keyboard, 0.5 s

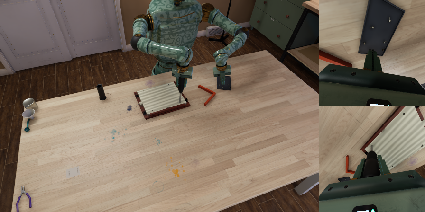R 117 846 928, 0 100 0, -98 0 20, 33. L 423 984 1097, 25 96 -9, 96 -26 -9, 2. Base. Camera 1030, -1 74 67, 100 1 0

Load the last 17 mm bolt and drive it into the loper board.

R> a1 f1 w2 x33 L> a25 r11 i2 e32 l17 x2
